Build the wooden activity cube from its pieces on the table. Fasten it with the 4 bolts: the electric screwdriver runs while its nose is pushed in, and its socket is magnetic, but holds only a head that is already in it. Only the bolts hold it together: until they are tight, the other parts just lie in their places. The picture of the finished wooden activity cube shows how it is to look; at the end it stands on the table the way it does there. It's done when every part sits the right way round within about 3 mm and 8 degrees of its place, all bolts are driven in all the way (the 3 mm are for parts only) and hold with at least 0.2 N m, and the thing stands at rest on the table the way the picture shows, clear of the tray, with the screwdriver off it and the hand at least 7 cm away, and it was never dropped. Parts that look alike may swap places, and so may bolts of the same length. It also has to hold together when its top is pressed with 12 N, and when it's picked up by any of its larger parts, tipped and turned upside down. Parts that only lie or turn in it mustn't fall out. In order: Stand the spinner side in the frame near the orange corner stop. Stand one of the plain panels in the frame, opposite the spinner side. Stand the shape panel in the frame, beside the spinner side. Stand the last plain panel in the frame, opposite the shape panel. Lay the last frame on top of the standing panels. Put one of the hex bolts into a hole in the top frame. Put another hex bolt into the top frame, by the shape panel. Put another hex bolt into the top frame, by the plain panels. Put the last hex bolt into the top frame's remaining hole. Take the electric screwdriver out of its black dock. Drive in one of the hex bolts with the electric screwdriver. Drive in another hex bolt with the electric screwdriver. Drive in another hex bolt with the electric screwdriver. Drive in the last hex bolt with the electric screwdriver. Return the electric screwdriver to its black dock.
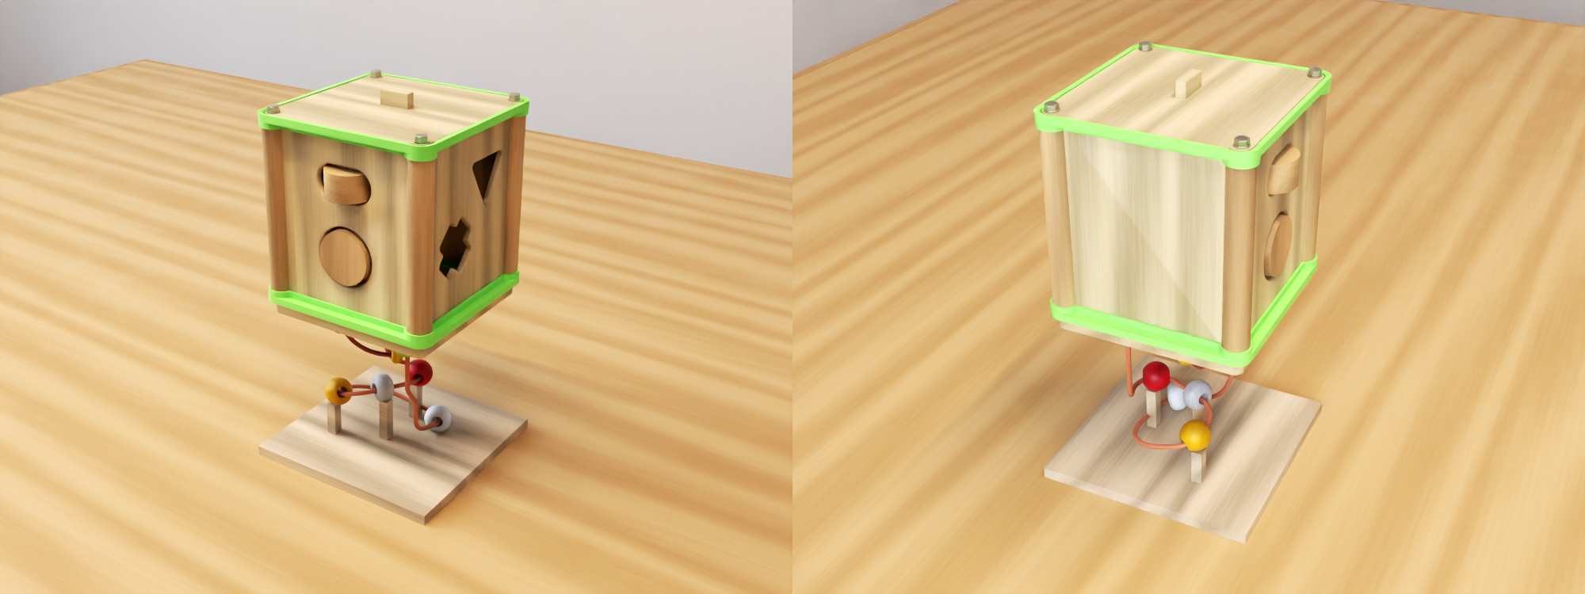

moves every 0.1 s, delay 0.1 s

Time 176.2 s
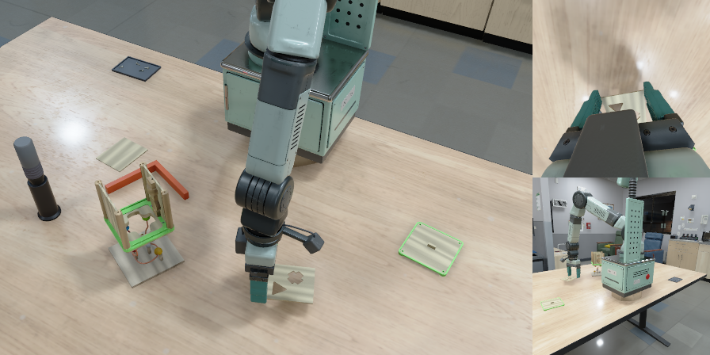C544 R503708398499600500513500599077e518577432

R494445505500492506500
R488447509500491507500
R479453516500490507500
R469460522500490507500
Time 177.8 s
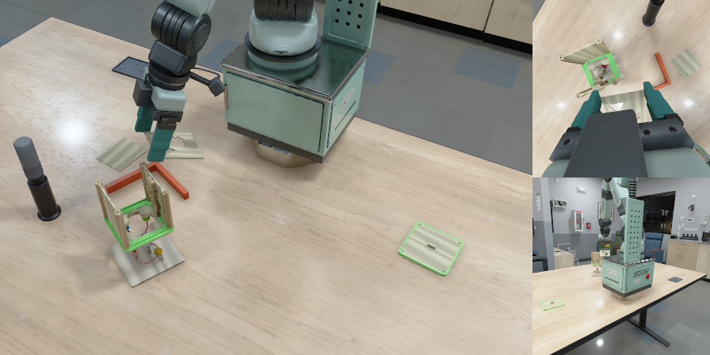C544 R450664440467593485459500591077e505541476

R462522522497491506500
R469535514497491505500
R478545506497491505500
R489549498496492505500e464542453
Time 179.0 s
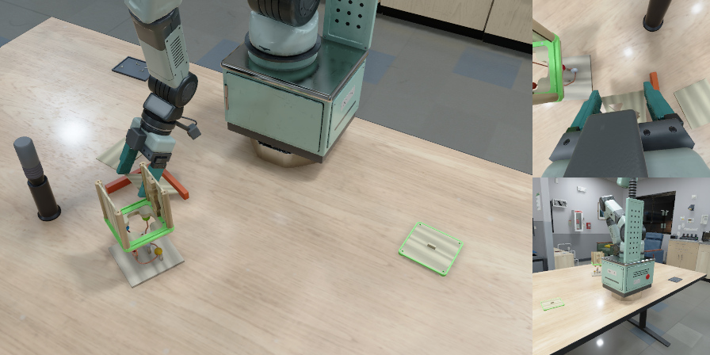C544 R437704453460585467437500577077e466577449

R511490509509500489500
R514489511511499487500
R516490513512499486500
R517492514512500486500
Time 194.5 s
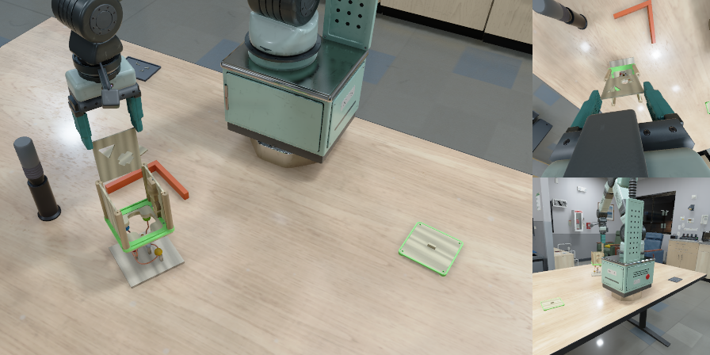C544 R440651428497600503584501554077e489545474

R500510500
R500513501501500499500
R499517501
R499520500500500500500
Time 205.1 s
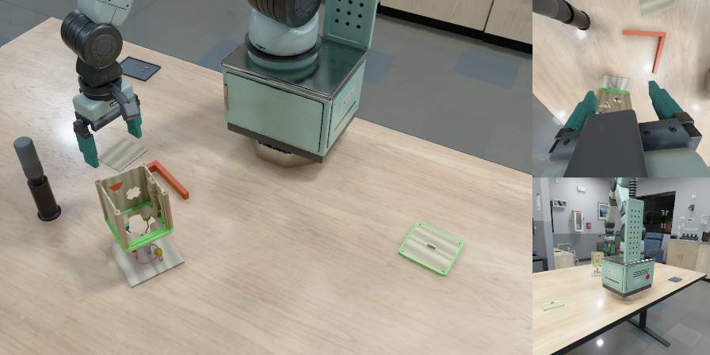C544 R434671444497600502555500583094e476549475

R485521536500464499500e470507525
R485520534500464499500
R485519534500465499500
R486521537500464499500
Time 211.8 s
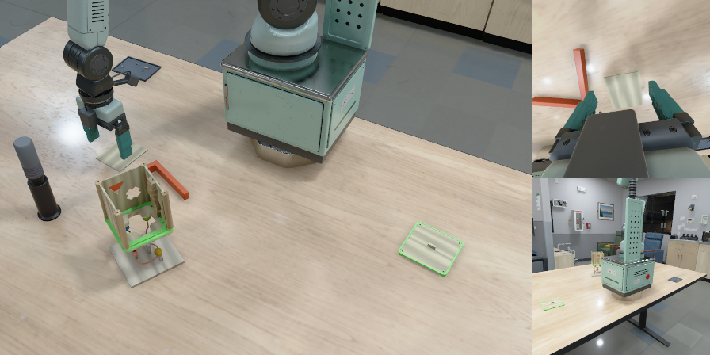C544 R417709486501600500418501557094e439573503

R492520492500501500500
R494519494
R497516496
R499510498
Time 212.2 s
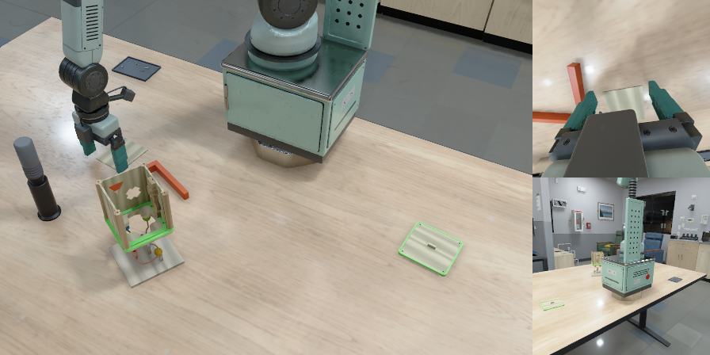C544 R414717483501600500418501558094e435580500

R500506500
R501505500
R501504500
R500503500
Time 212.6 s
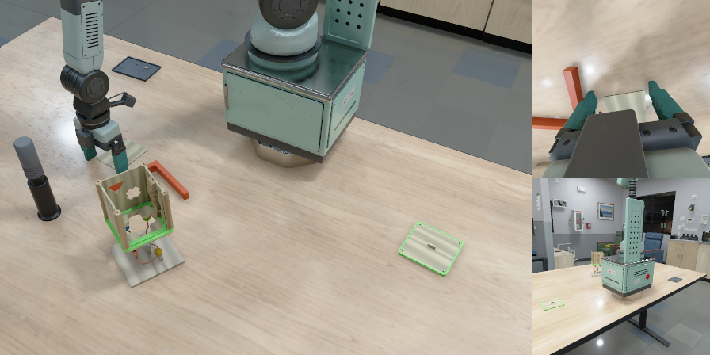C544 R414720483501600500418501558094e434583498

hold
R500502500500500500500
R500502500500500500479
hold
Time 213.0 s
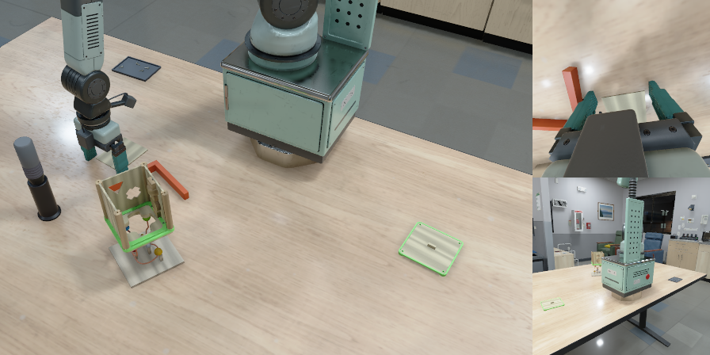C544 R414720483500600500418500558094e434583497

hold
hold
hold
hold
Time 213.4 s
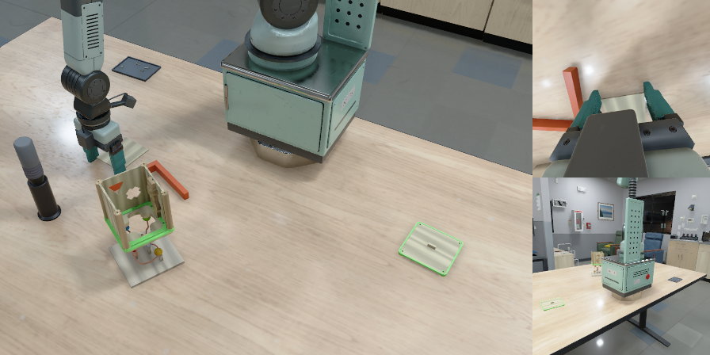C544 R414720483500600500418500558077e434583497

R501502501500500500493
hold
hold
R500502501500500500504
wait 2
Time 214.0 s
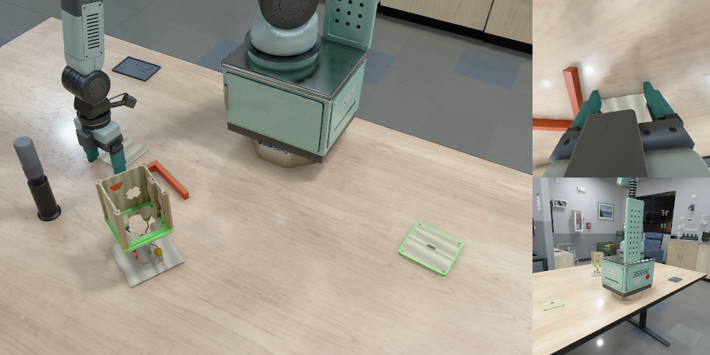C544 R414720483500600500418500558077e434583497

hold
hold
R500502500
hold
hold
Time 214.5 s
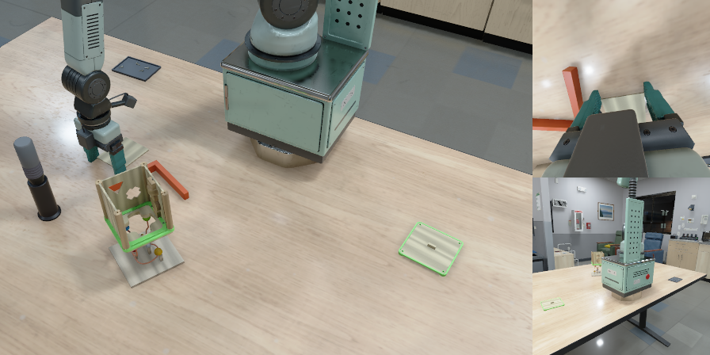C544 R414720483500600500418500558077e434583497

hold
hold
hold
hold
hold
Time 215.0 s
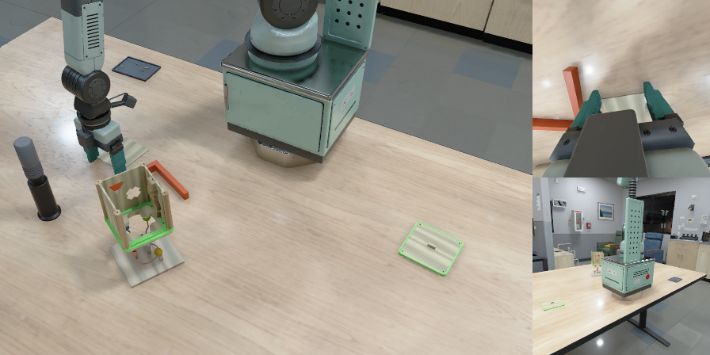C544 R414720483500600500418500558077e434583497

hold
hold
hold
hold
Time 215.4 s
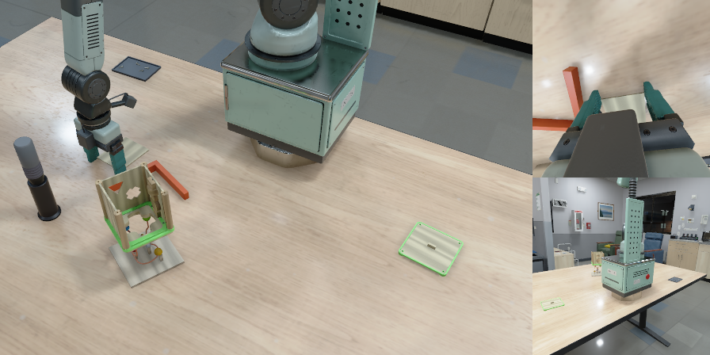C544 R414720483500600500418500558077e434583497

hold
hold
hold
hold
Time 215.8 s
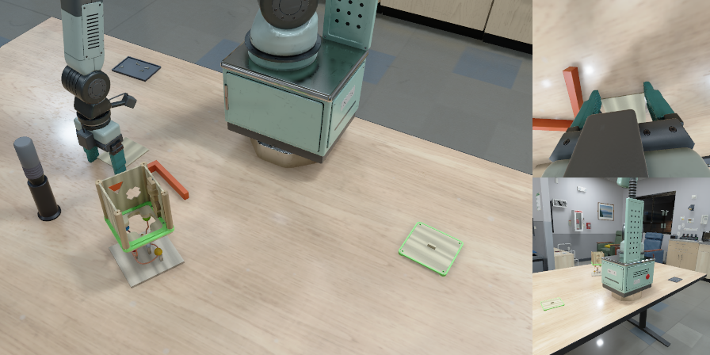C544 R414720483500600500418500558077e434583497

hold
hold
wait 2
R499497501
R499490501
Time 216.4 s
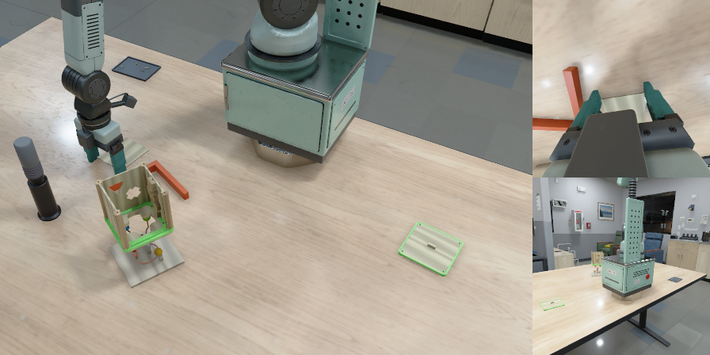C544 R414720483500600500418500558077e434583497

R500479496497502502500
R502469490493504504500
R508467483490506507500
R516472474488507509500
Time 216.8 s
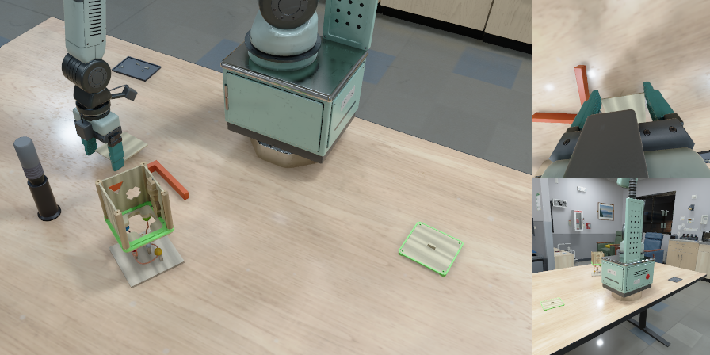C544 R414712481497600495420500560077e438576500

R522480468487508510500
R523485465486508511500
R523490465487508512500
R523493465488508512500e522502449
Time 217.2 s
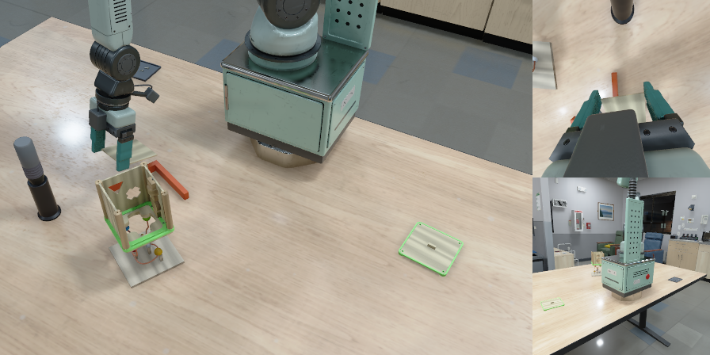C544 R423702468480595478427501569077e448566489

R522499467490507511500
R521506469492506509500
R518513480495504506500
R513517496
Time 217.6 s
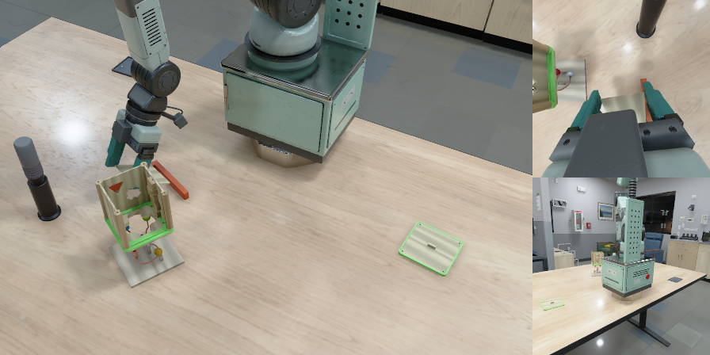C544 R432701453462587468435500576077e455569468

R510512505
R509503507501500498500
R510495507505500494500
R512491507508500491500
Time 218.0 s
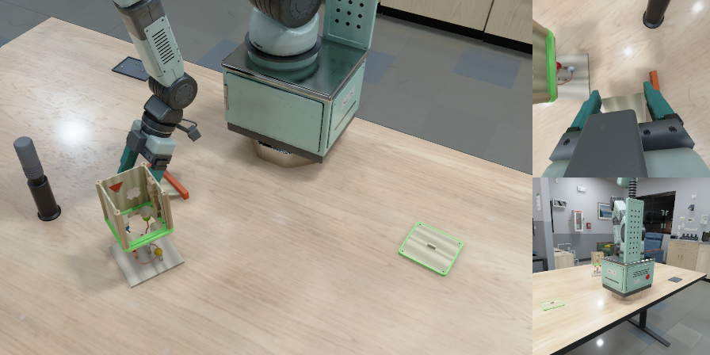C544 R437706453460586467436500577077e454575463

R514489509510500488500
R515490511511500487500
R517491513511500486500
R517493514511500487500
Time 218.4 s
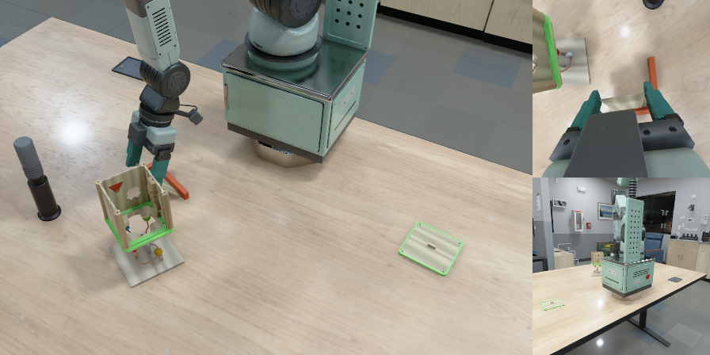C544 R442702457475595479436500577078e460565468

R517495514511500487500
R515497514510501488500
R513498512508500490500
R509499509506500493500
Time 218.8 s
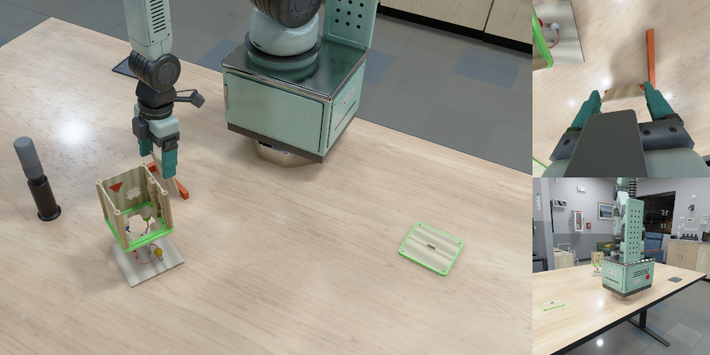C544 R449699463493600494436500577078e462560472

R505500505504500496500
R502500502
hold
hold
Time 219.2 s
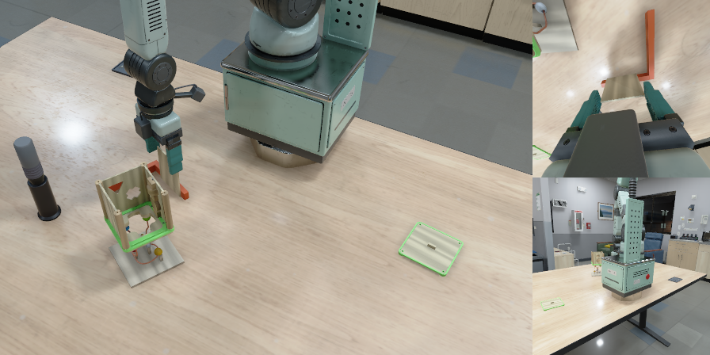C544 R452699466500600500436500577078e462560473

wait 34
R500500500500500500490
R500494500
R499486499
R499474499500497499500
R498462500501494498500
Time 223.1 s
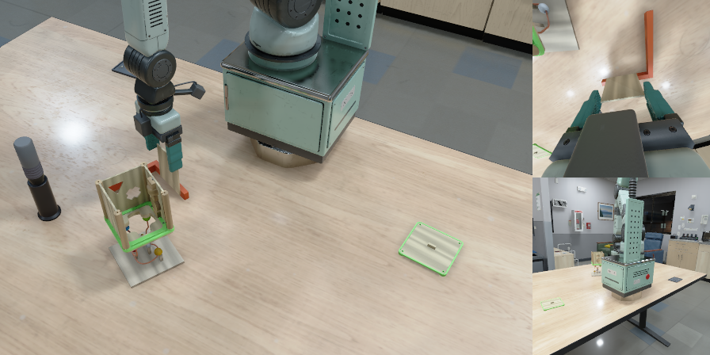C544 R452696465500600500436500577077e464557475

R499454500503488498500
R501449499504482497500
R502448494505478496500
R501452487506477496500
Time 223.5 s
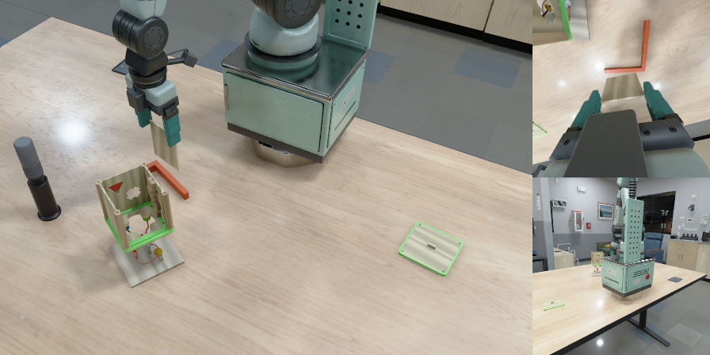C544 R452677465503600504424500565077e476545488

R502457477506477496500
R505463468506478497500
R506468460506477498500
R506474457506477498500
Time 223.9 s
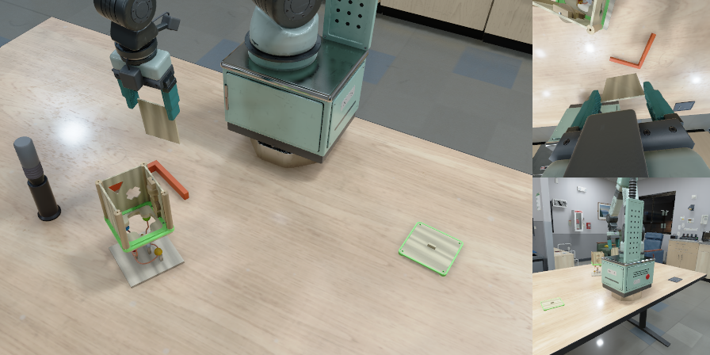C544 R453658456505599514407500536077e486540491

R506478455506477498500
R507481454506477499500
R507482454506478500500
R506481452506477501500
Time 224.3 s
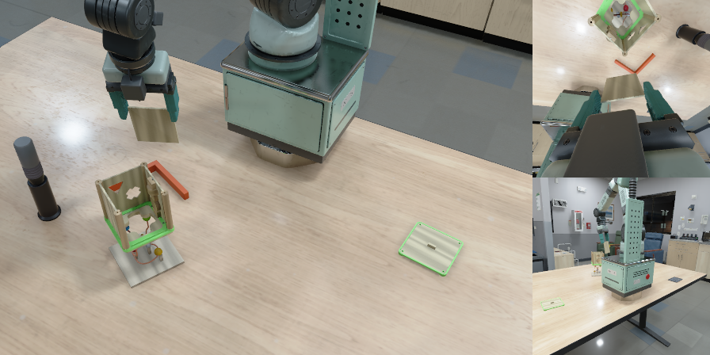C544 R455648438501597524400500503077e484543483

R504482452506477501500
R503483450506477502500
R504491452506479503500
R505501453505479503500
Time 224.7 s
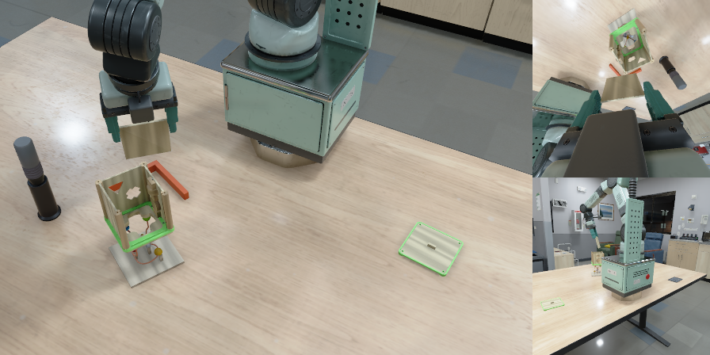C544 R456639417490594531405501469077e482549470

R503514465503484502500
R501524481502490501500
R500524493
R500518498
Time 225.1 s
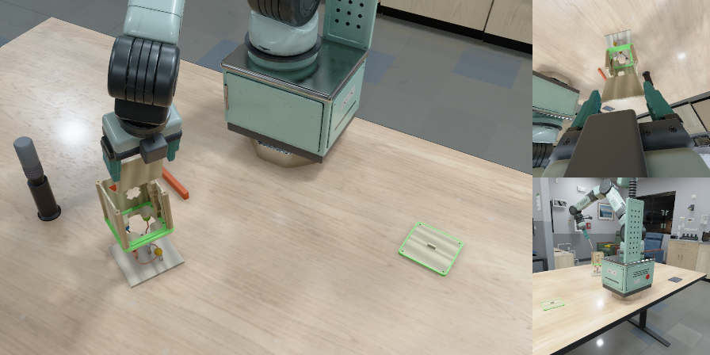C544 R458644402480592534415501447077e481559457

R500513500
R500509500
R500505499
hold
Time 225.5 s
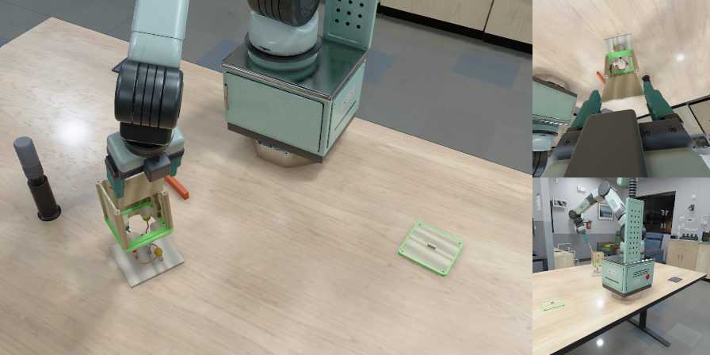C544 R458650401479592533416501446077e480561455

hold
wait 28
R500501501
R499502502
R498502503499500501500
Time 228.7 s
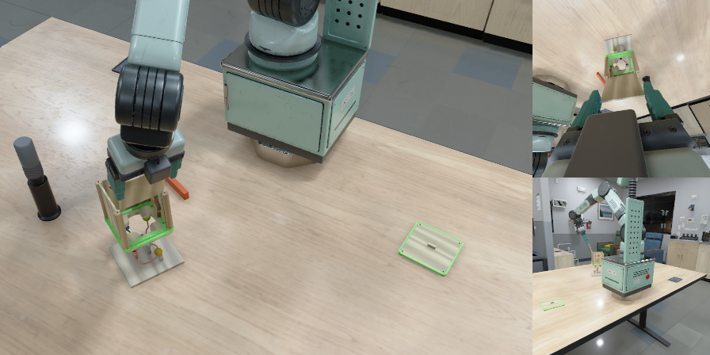C544 R458651401480592533416501446077e480561455

R498502503
R499503502
R499503501
R500503500
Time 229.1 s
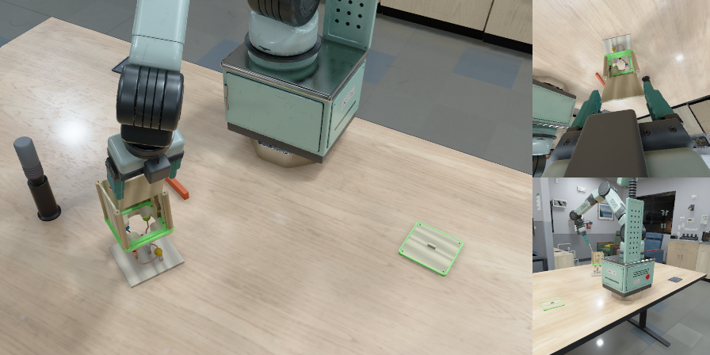C544 R457652402479592532416499446077e480560455

hold
R501501500
hold
R502500500
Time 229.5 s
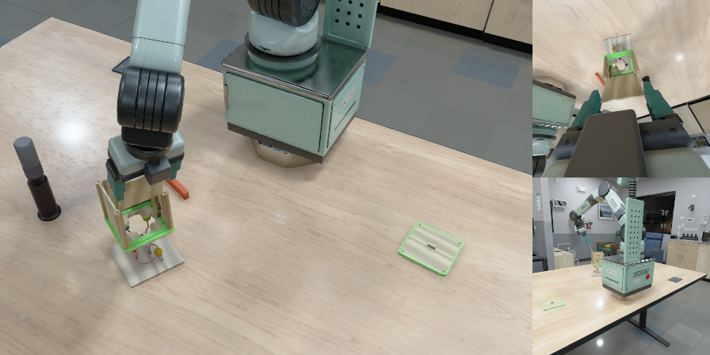C544 R457653402479592533416499446077e480561455

hold
hold
R501501499500501500500
hold
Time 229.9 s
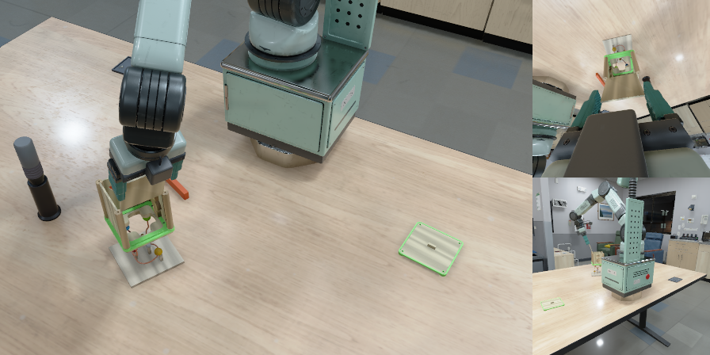C544 R458653402479592532416499446077e480561455

R501501499
hold
R500501499
R500500499499500499500
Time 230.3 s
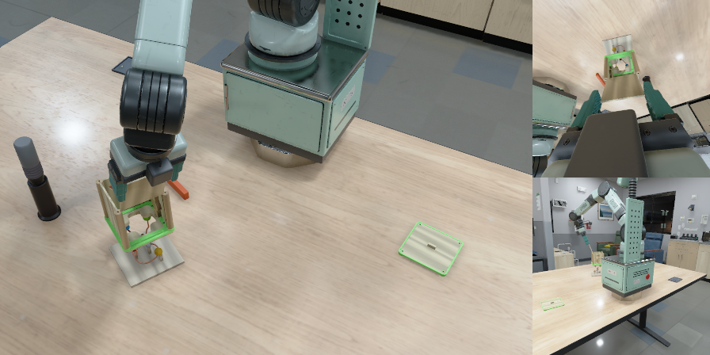C544 R458653402478592533415499447077e480561454

hold
R500500501498499498500
R499500502496498497500
R498499503495498496500
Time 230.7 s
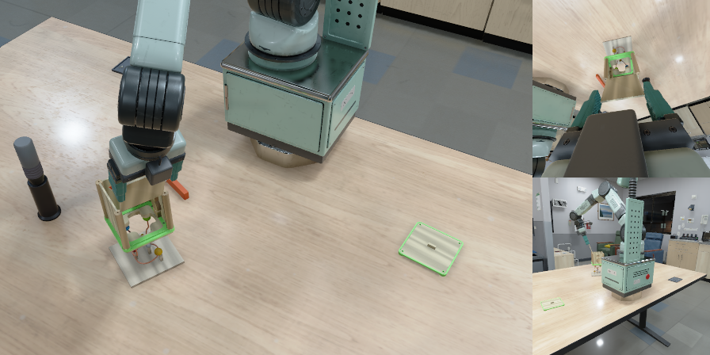C544 R458653402480593530416499446077e480560455

R498499504494499496500
R498500504495499497500
R498500503496499497500
R498500502497499497500
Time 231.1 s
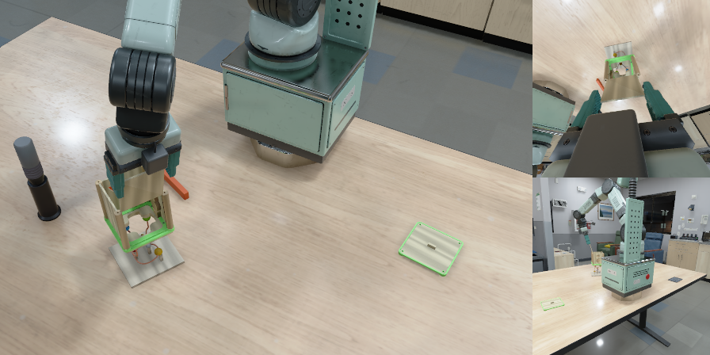C544 R457652403484596523417499445077e478557460

R498501502498500498500
R499501502498502499500
R499500501498503499500
R499500501498502498500
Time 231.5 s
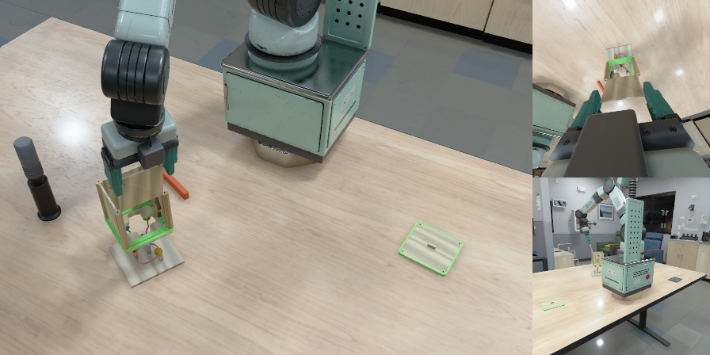C544 R456652404487597519416499446077e478556463

R499500501497501498500
R498500502497500498500
R498500503496499497500
R498500504495498496500
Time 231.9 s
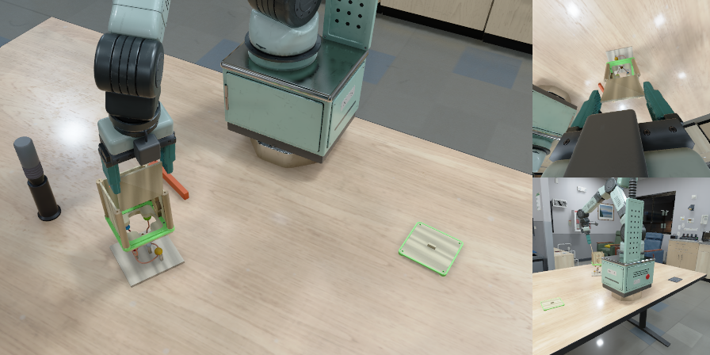C544 R456652405490598516415500447077e477555465

R497500505494497496500
R497500505493497495500
R497500505492498495500
R497500505493499496500
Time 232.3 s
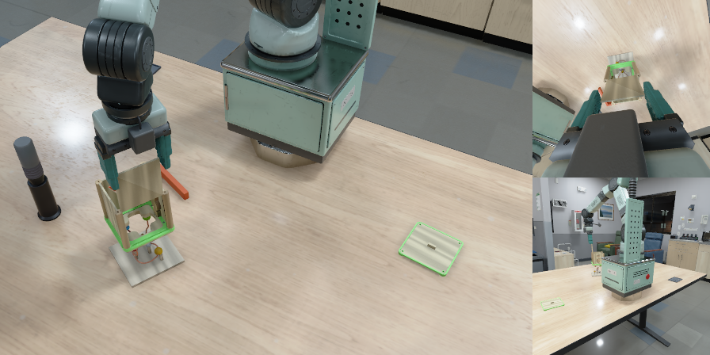C544 R455652407496600505417500444077e475552471

R497501504495500496500
R498501502497500497500
hold
hold
